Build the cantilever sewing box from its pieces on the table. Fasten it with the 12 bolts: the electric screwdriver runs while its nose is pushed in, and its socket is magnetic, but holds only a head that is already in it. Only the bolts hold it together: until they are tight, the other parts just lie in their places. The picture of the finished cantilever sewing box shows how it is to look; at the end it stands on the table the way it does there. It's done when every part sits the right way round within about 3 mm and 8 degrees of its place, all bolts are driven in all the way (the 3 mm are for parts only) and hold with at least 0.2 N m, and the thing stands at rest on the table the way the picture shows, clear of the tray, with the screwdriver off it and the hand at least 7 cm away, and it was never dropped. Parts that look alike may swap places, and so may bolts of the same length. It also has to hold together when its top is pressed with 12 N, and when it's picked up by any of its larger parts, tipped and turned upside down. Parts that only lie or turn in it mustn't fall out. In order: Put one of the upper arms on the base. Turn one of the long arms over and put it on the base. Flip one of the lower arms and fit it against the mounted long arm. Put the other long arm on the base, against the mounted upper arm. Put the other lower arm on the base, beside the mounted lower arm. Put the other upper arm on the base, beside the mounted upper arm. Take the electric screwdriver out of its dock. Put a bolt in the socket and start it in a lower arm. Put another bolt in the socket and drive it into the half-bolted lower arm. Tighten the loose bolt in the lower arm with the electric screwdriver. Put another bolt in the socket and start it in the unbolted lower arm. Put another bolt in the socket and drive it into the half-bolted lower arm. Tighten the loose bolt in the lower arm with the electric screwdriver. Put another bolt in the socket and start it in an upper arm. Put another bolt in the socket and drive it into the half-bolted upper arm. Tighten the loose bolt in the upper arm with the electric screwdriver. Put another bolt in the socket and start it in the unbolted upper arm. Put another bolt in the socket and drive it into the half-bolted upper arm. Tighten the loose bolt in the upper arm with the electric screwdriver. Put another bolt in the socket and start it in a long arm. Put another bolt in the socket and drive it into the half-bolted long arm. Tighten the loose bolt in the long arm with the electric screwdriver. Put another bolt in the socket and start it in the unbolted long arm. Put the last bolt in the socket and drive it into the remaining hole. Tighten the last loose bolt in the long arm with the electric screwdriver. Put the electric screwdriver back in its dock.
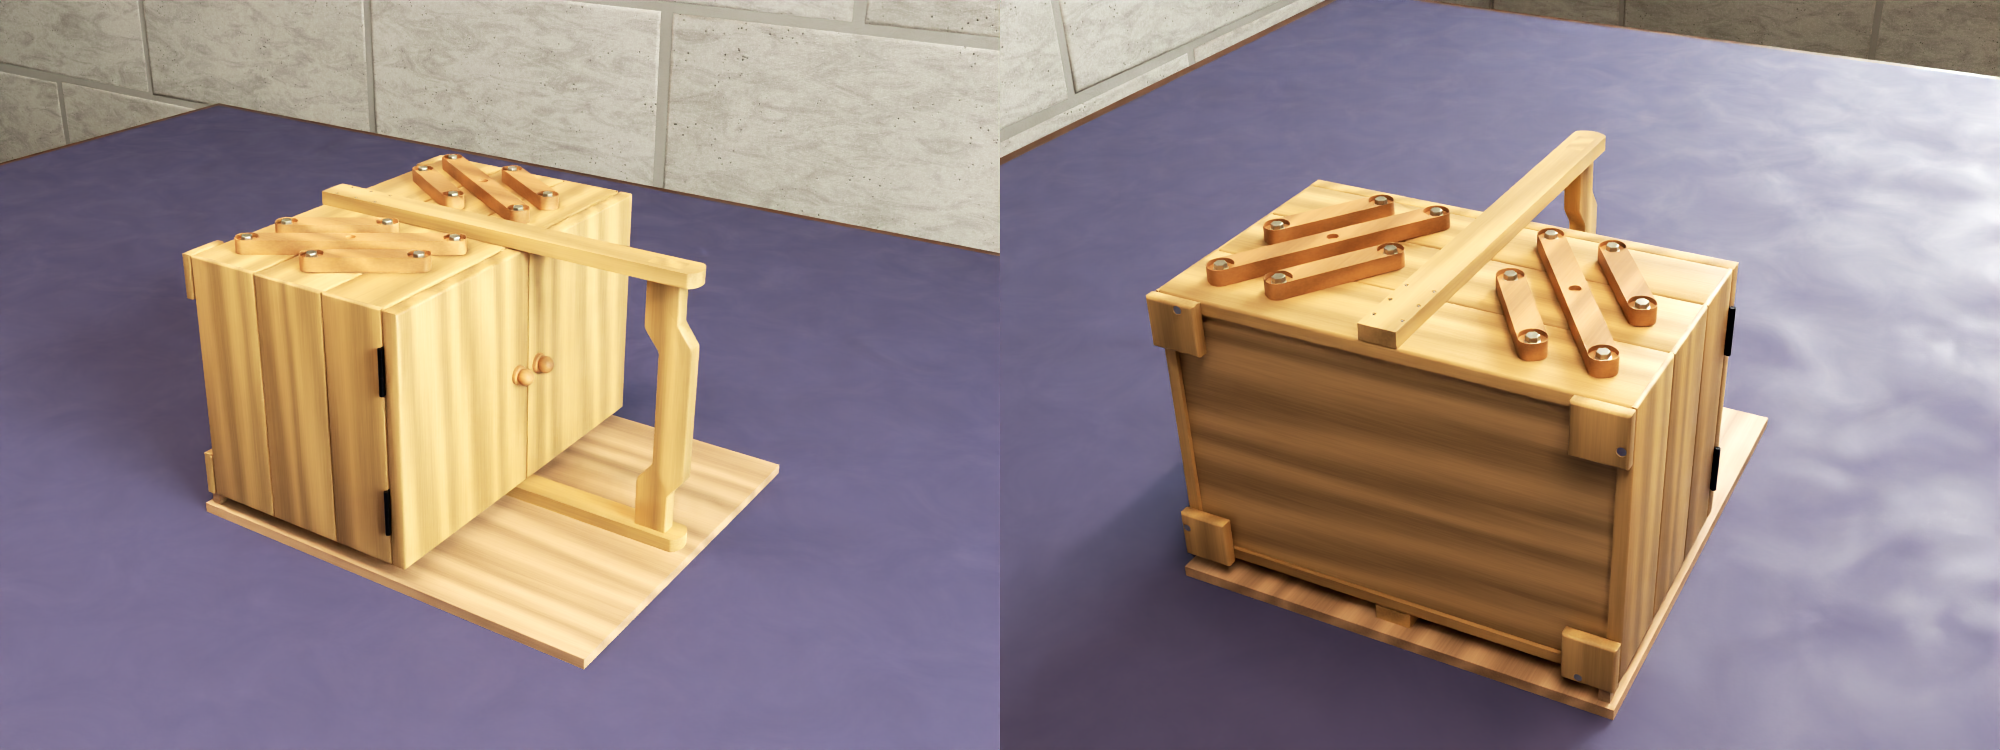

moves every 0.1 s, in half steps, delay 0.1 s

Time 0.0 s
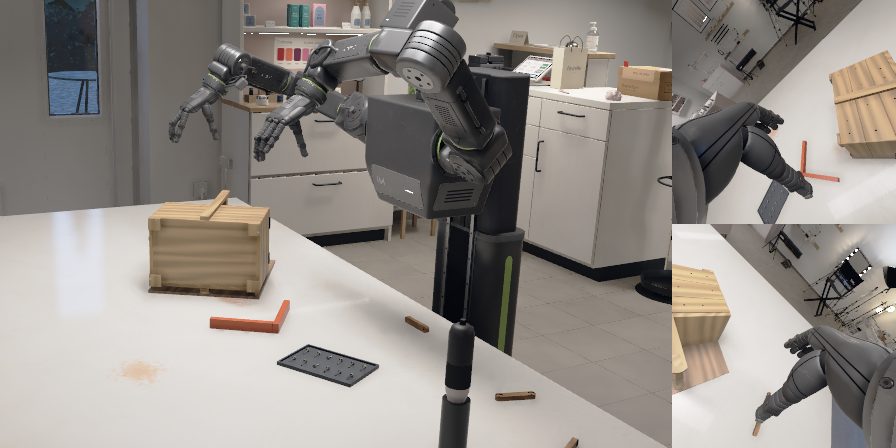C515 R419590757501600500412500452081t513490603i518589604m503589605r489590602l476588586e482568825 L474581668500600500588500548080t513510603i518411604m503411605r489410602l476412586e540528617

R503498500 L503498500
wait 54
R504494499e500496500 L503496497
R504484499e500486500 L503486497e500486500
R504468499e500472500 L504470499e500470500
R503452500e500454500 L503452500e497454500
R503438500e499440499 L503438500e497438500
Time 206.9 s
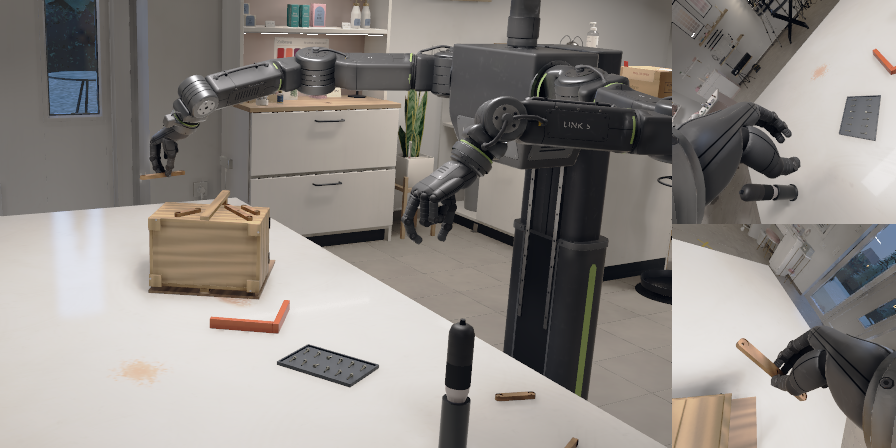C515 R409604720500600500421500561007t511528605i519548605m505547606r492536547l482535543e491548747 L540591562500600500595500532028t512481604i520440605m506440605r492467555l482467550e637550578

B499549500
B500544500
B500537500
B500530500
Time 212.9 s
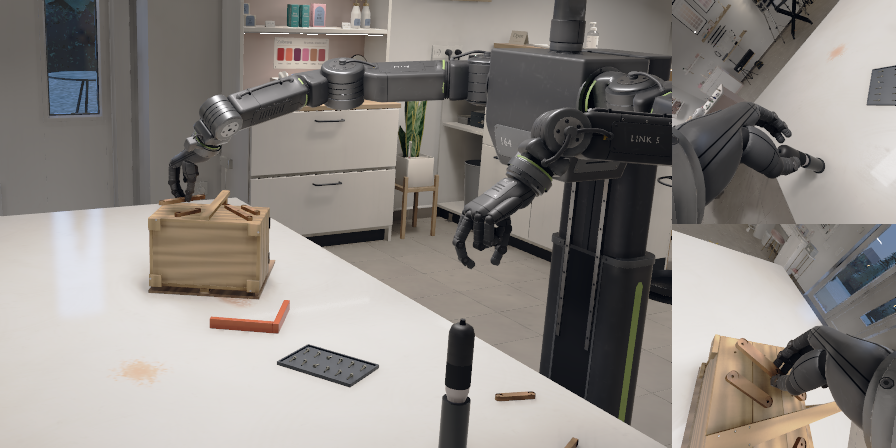C515 R422611696500600501421500561007t512527605i520548605m505547606r492536547l482535543e504551722 L553591539500600499595500532028t512481604i520440605m506440605r492467555l482467550e650550555

R501508501503498497500
R501510501503500497500
R501512501
R501514501501500499500
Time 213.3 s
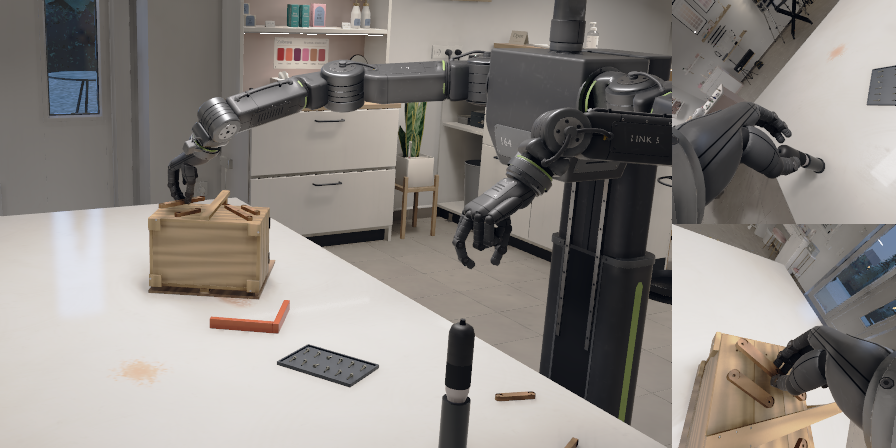C515 R422613696502600502420500560007t512527605i520548605m505547606r492536547l482535543e504553719 L553591539500600499595500532028t512481604i520440605m506440605r492467555l482467550e650550555

R503514503
R503510503
R503506503
hold
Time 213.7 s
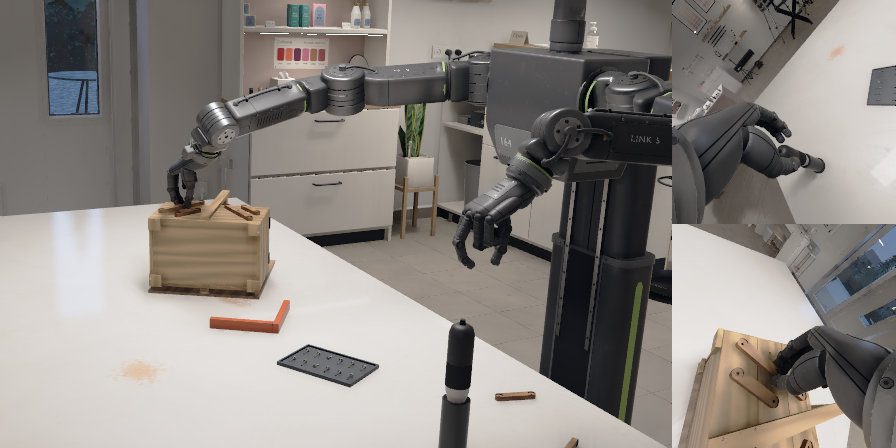C515 R422615696503600503420500560007t512527605i520548605m505547606r492536547l482535543e505554718 L553591539500600499595500532028t512481604i520440605m506440605r492467555l482467550e650550555

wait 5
R504500502
hold
R504502502
hold
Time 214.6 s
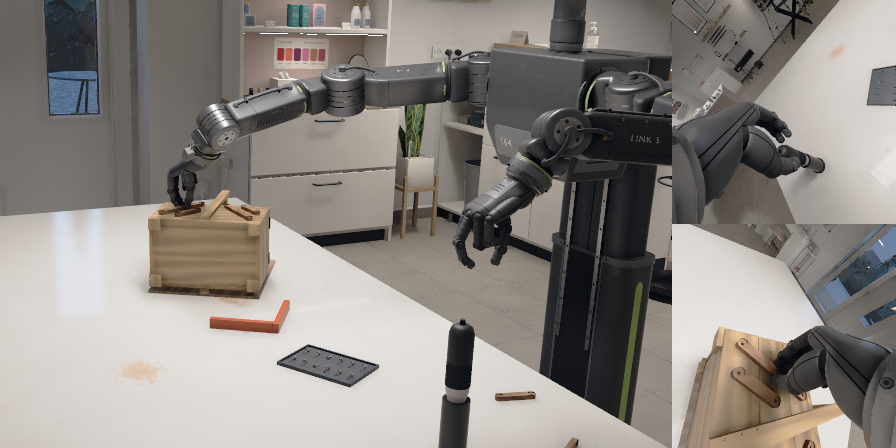C515 R422616696502600503420500560007t512527605i520548605m505547606r492536547l482535543e505554718 L553591539500600499595500532028t512481604i520440605m506440605r492467555l482467550e650550555

R503502503
hold
R503502503
hold
hold
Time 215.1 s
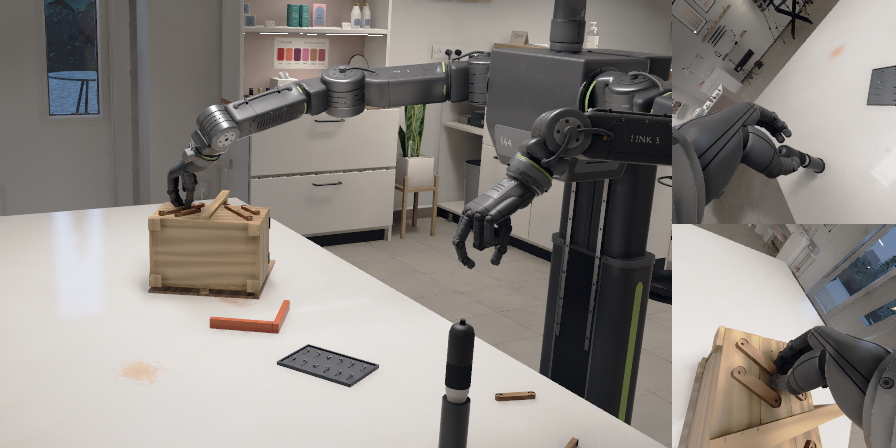C515 R422616696502600503420500560007t512527605i520548605m505547606r492536547l482535543e505555718 L553591539500600499595500532028t512481604i520440605m506440605r492467555l482467550e650550555

R503498503
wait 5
Rt500508498i499497499m500495498
Rt500501500i500499500m500499500
Rt500499500i500501500m500501500
Rt500499500i500502500m500502500
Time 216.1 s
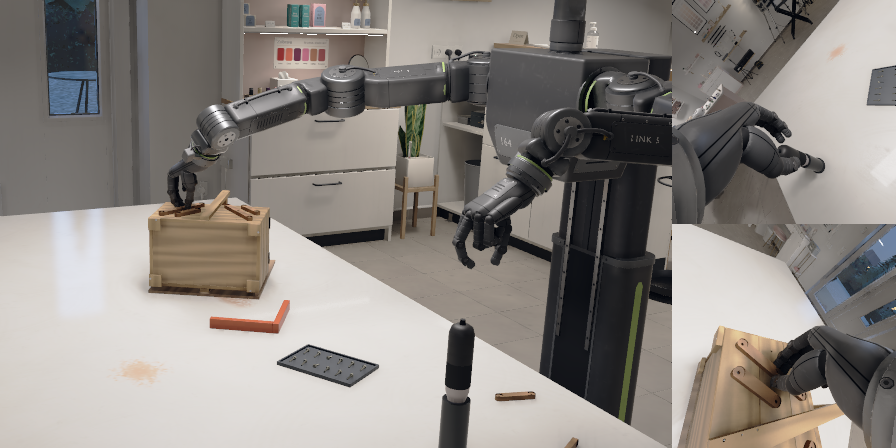C515 R422616696502600503420500560009t512526605i520548605m505548606r492536547l482535543e505555718 L553591539500600499595500532028t512481604i520440605m506440605r492467555l482467550e650550555

Rt500498500i500502500m500502500
Rt500498500i500503500m500503500
Rt500496500m500503500
hold
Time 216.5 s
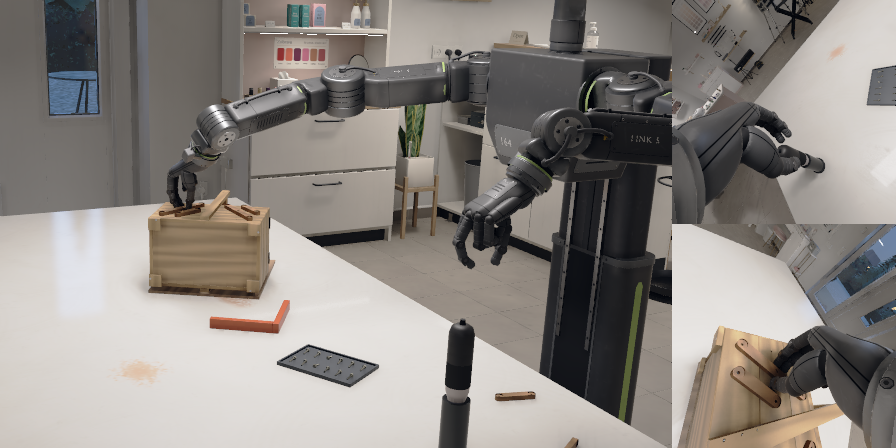C515 R422616696502600503420500560015t511523605i520551605m505551606r492536547l482535543e505555718 L553591539500600499595500532028t512481604i520440605m506440605r492467555l482467550e650550555

hold
Rt500500499
hold
Rt501501500m500502500r500500501l500500501
Rt501502500i500501500m500502499r500498503l500498502
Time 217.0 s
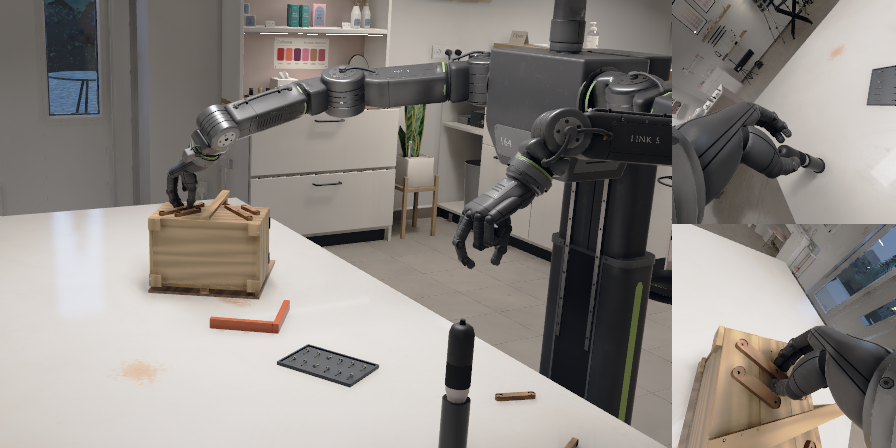C515 R422616696502600503420500560017t512522605i520552605m505553606r492536547l482535543e505555718 L553591539500600499595500532028t512481604i520440605m506440605r492467555l482467550e650550555

Rr500499503l501498505
Rt500502500r500499505l500499503
Ri500501500l500500502
Rt500501500r500500503l500500501
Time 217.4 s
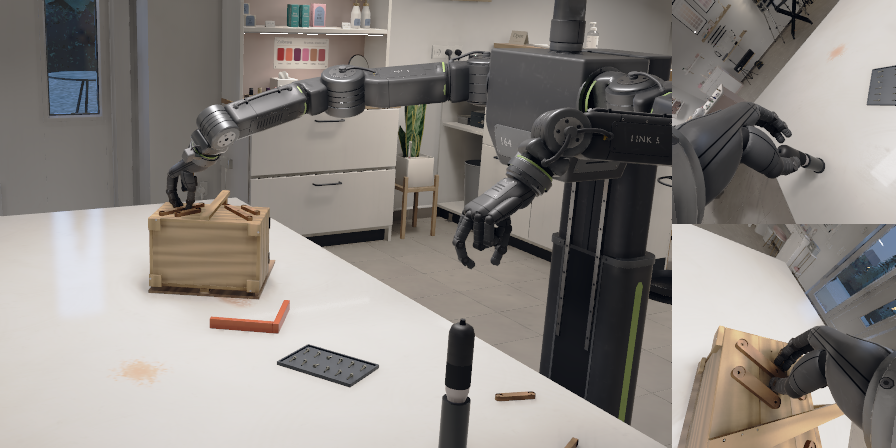C515 R422616696502600503420500560017t512524605i520553605m505554605r492535552l482533547e505555718 L553591539500600499595500532028t512481604i520440605m506440605r492467555l482467550e650550555

R504496502l500500501
R504494502r500500502l500500501
R504486502l500500501
R506478503l500500501
R511466514r500499501l501500502
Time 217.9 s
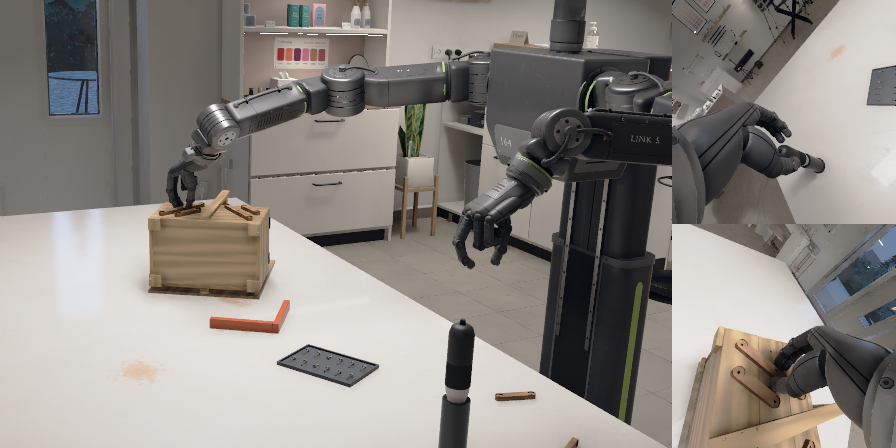C515 R422615696502600503420500560017t512525605i520553605m505554605r492535555l482533548e505554719 L553591539500600499595500532028t512481604i520440605m506440605r492467555l482467550e650550555

R526456533
R536454546
R541458552500500500500e506456585
R534470545 Le496502498
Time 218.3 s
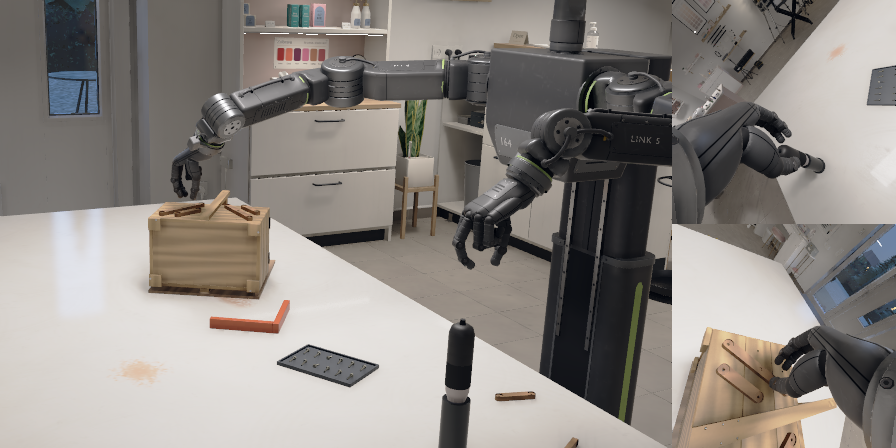C515 R425608701502600503420500560017t512525605i520553605m505554605r492534556l482533550e505548732 L553591539500600500595500532028t512481604i520440605m506440605r492467555l482467550e650550555

Re506474533
Le496510498
Re500490497
R504500502 Le496510498
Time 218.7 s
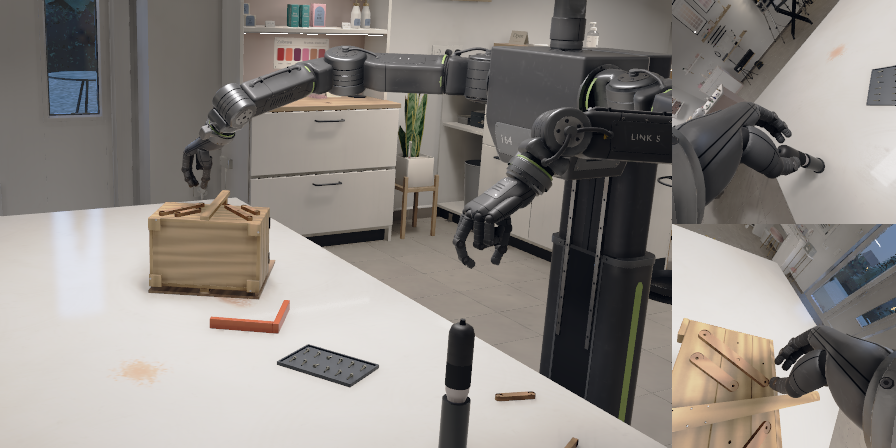C515 R428606705502600503420500560017t512525605i520553605m505554605r492534556l482533550e505545736 L553591539500600499595500532028t512481604i520440605m506440605r492467555l482467550e650550555

Re500494494
hold
hold
hold
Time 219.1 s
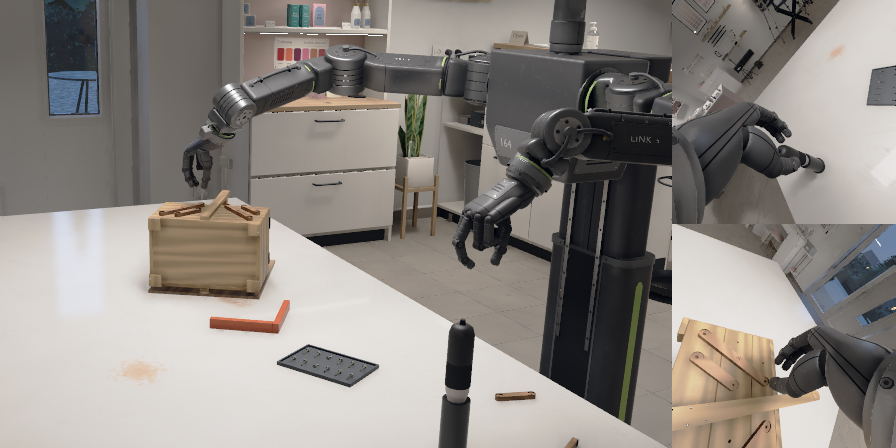C515 R429606705502600503420500560017t512525605i520553605m505554605r492534556l482533550e506545736 L553591539500600499595500532028t512481604i520440605m506440605r492467555l482467550e650551555

hold
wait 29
L503500503500502500500
R507498502500496500500 L504504504500506500500
R513494502500488500500 L505510509500512500500
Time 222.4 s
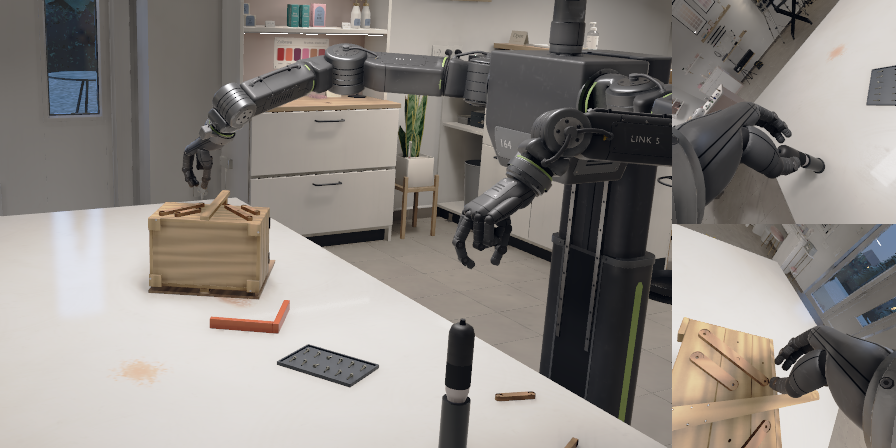C515 R429606705502600503420500560017t512525605i520553605m505554605r492534556l482533550e506544736 L553591539500600499595500531028t512481604i520440605m506440605r492467555l482467550e650551555

R521490502500480500500 L508520514500520500500
R528488501499470501500 L512530522500530500500
R535486502497464500500 L516538526500538500500
R540484504497458500500 L519542529500544500500
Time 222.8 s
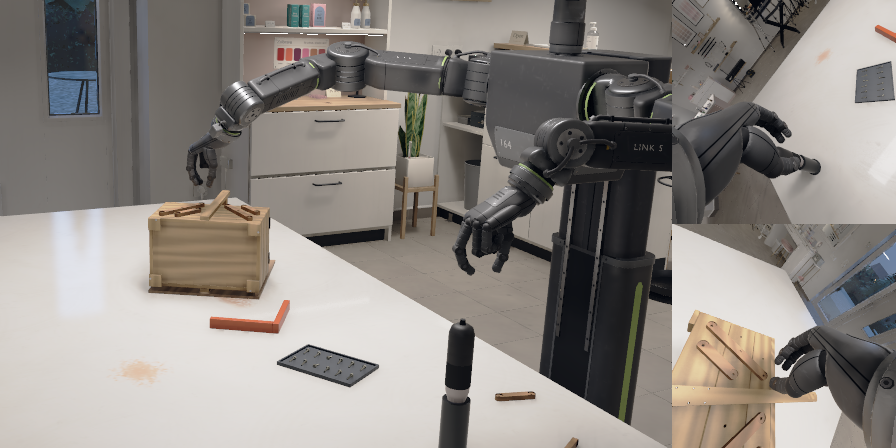C515 R433604705501600503412500548017t512525605i520553605m505554605r492534556l482533550e507543744 L554596542500600499599500517028t512481604i520440605m506440605r492467555l482467550e652551556

R544482503497454500500 L518546530500546500500
R544480503497454500500 L518548530501548501500
R545480501499454499500 L519548532501548501500
R544482503499454499500 L519548532500548500500
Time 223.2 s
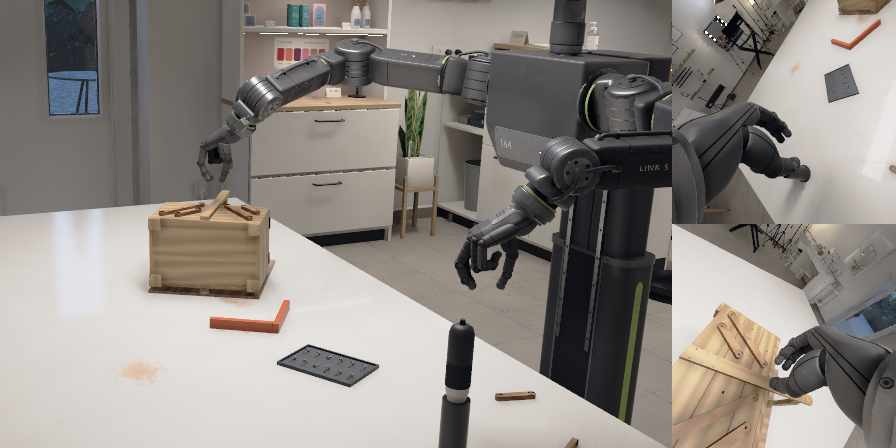C515 R439601705501600502403500524017t512525605i520553605m505554605r492534556l482533550e512542755 L557604547500600500600500490028t512481604i520440605m506440605r492467555l482467550e653552556

R544482503499452499500 L519546532500548500500
R544482503497452500500e531494550 L519546532500548500500
R542482501497454500500 L519546532500548500500e487512498
R542482501497454500500e530498543 L516548532500548500500
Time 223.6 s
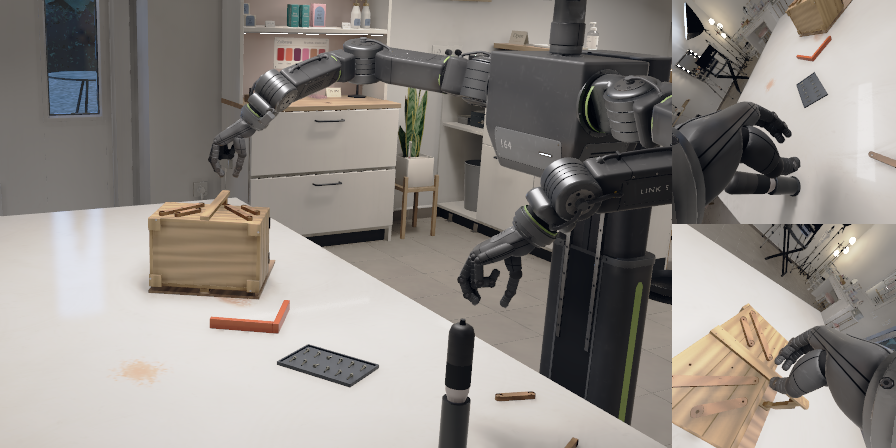C515 R446599706500600502400500497017t512525605i520553605m505554605r492534556l482533550e517541764 L560612552500600499593500464028t512481604i520440605m506440605r492467555l482467550e652555556

R542480501499454499500 L516548532500550500500e480512497
R544484503499454499500 L516552532500550500500
R544480503499454499500 L516548532500548500500
R544482503499454499500 L517550533500548500500
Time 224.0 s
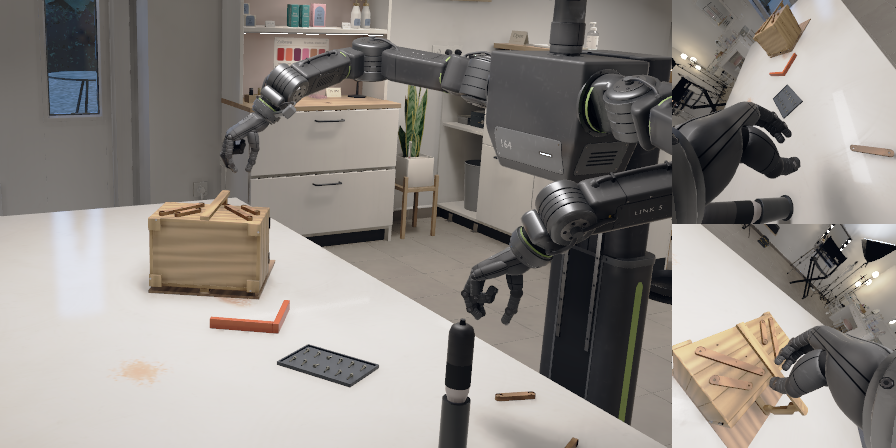C515 R453596706500600501404500471017t512525605i520553605m505554605r492534556l482533550e522541771 L562620557500600499579500439028t512481604i520440605m506440605r492467555l482467550e649557555

R544482503496452498500 L519548532500548500500
R541482503496454498500 L519548532500548500500
R538484502497458500500 L518548530500548500500
R532484502499466499500 L518548530500548500500
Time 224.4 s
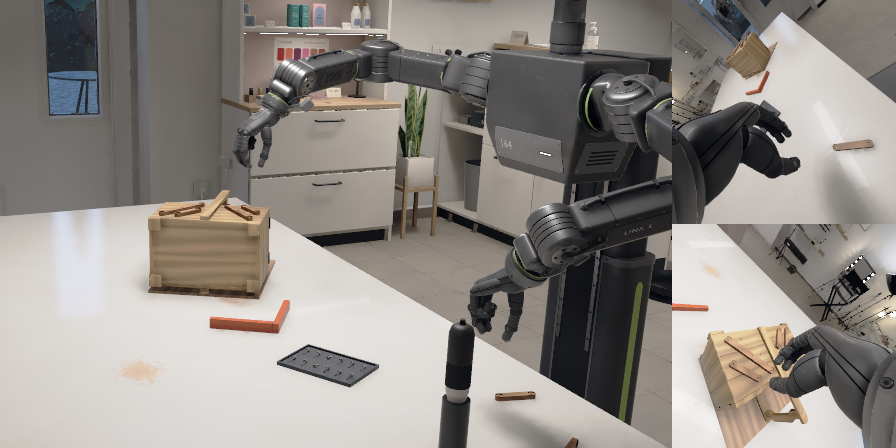C515 R460593706500600500415500448017t512525605i520553605m505554605r492534556l482533550e527543776 L565628562499600500560500420028t512481604i520440605m506440605r492467555l482467550e646561555

R525488504499474499500 L518548530500548500500
R518492502499482499500 L518546530500548500500
L518542527500544500500
R506498500500496500500 L515536524500538500500
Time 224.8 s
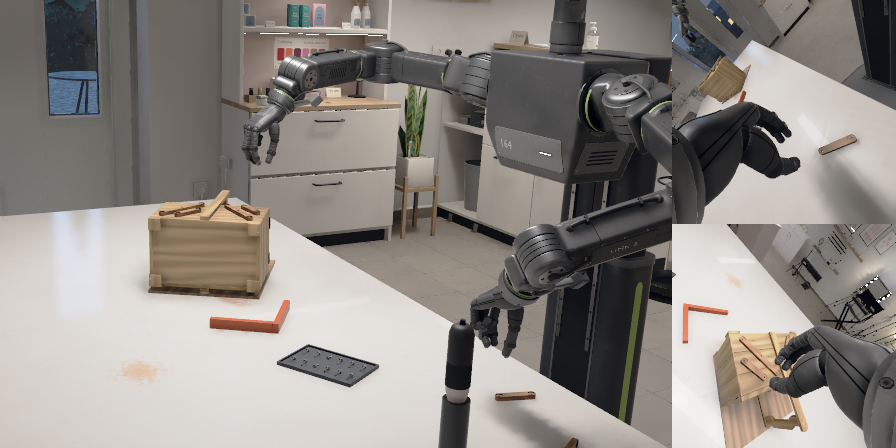C515 R463591706500600499422500438017t512525605i520553605m505554605r492534556l482533550e529544778 L568636567499600500537500407028t512481604i520440605m506440605r492467555l482467550e641565555

L512528519500528500500
L510518513500518500500
hold
hold
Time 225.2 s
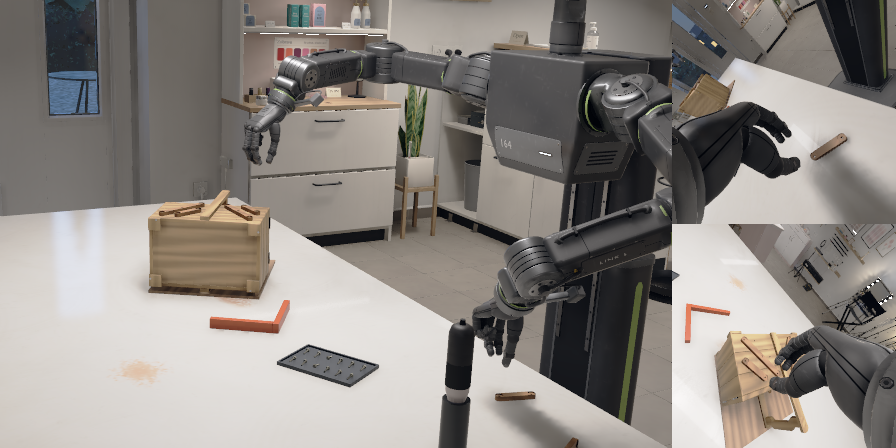C515 R463591706500600500422500437017t512525605i520553605m505554605r492534556l482533550e529544778 L569640569499600500524500403028t512481604i520440605m506440605r492467555l482467550e639567556

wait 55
L501500501
L504506502
L510514502
L517530503499502499500e497504500
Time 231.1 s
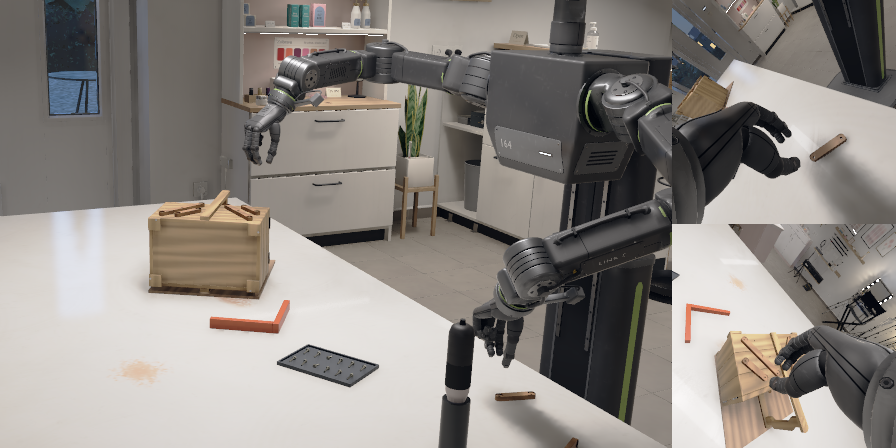C515 R463591706500600500422500437017t512525605i520553605m505554605r492534556l482533550e529544778 L570640569499600500524500403028t512481604i520440605m506440605r492467555l482467550e639567556

L523544503
L525554504500504500500
L524558502
L520552503
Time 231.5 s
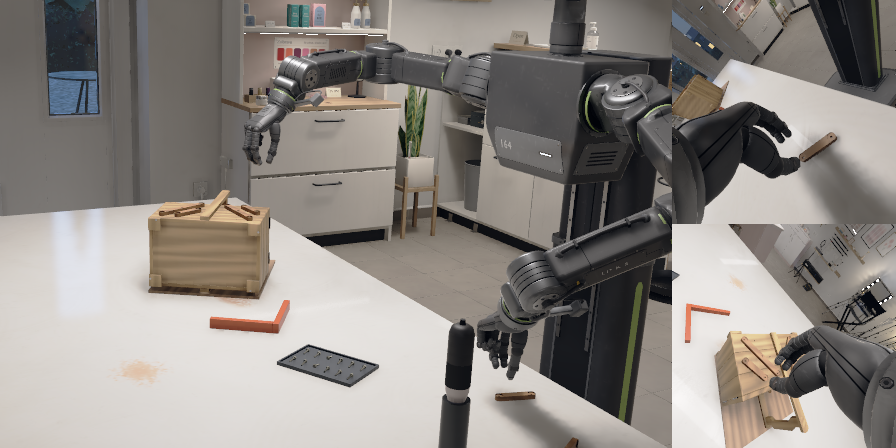C515 R463591706500600500422500437017t512525605i520553605m505554605r492534556l482533550e529544778 L573648570500600500523500403028t512481604i520440605m506440605r492467555l482467550e639569556

L513542502
L507528502
L504518502
L501510501
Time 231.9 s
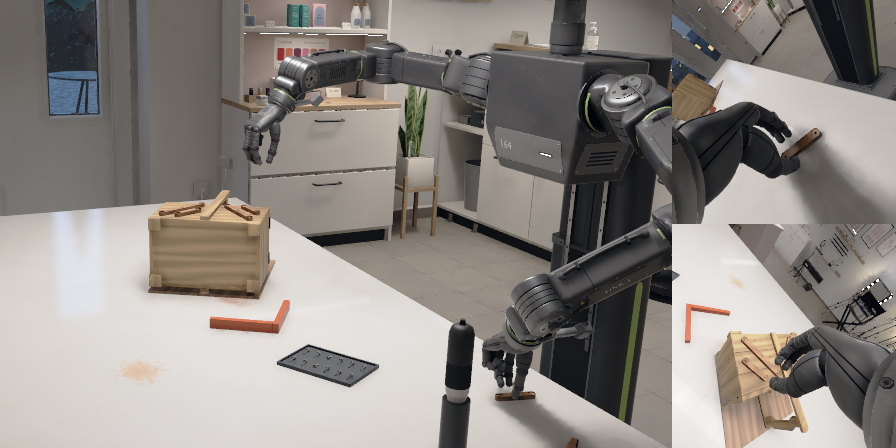C515 R463591706500600500422500437017t512525605i520553605m505554605r492534556l482533550e529544778 L575654570500600500522500402028t512481604i520440605m506440605r492467555l482467550e638572557

hold
hold
hold
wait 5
L501502501
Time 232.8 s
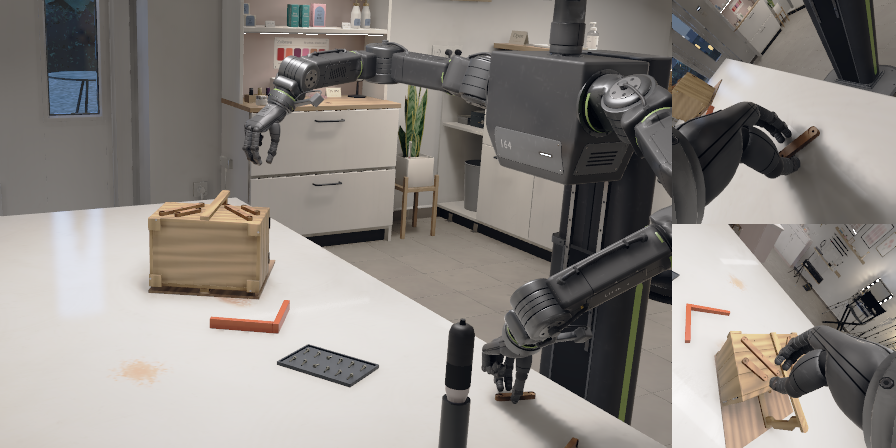C515 R463591706500600500422500437017t512525605i520553605m505554605r492534556l482533550e529544778 L575655570500600500522500402028t512481604i520440605m506440605r492467555l482467550e638572557

hold
L501504501
hold
L503502500
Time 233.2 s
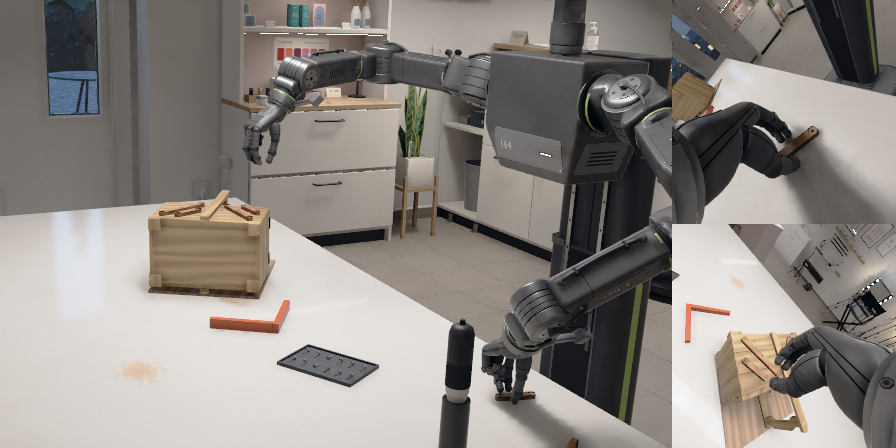C515 R463591706500600500422500437017t512525605i520553605m505554605r492534556l482533550e529544778 L575656570500600500522500402028t512481604i520440605m506440605r492467555l482467550e638573557

L503502500
L503502500
L501502501
L501504501
hold
L501500501
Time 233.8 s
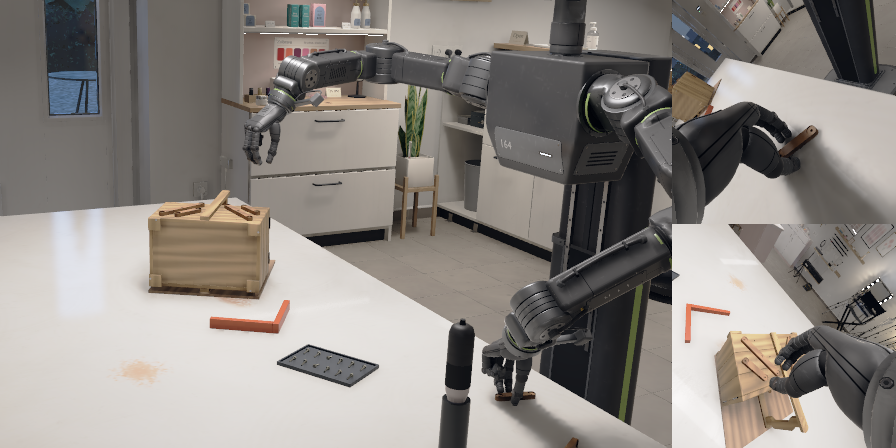C515 R463591706500600500422500437017t512525605i520553605m505554605r492534556l482533550e529544778 L575656570500600500522500402028t512481604i520440605m506440605r492467555l482467550e638573557

Lt501501500
L501500499
hold
Lt501500501
Li500499501
Lt500501501
Lt500495500i500505500m500504500
Lt500494500i500507500
